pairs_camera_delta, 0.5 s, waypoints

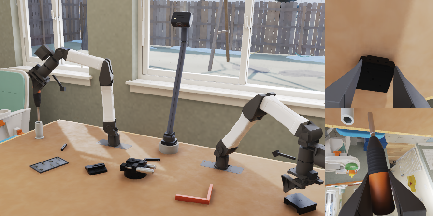R -652 -86 1810, -72 66 19, 0 28 -96, 36. L 505 314 1362, -3 95 30, 90 -10 41, 62. Camera 728, 2 -96 -28

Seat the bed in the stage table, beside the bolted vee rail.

R: position x=-32 y=-14 z=+74 rotation rx=-0.1 ry=+9.8 rz=+2.7 grip=-10 | L: position x=+0 y=+0 z=+0 rotation rx=-0.1 ry=+0.0 rz=+0.0
